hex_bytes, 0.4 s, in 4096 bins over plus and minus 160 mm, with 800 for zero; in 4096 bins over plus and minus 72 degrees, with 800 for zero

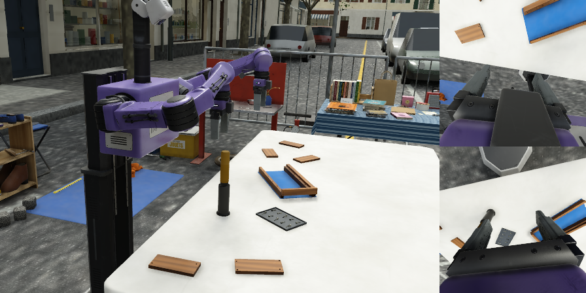R 12 381 1502, 0 100 0, 32 0 95, 94. L 191 348 1881, 0 100 0, -32 0 -95, 94. Base. Camera 1392, 1 28 96, 100 -3 0

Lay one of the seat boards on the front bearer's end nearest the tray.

8007F97DB800800807083800800800800800800000800800800
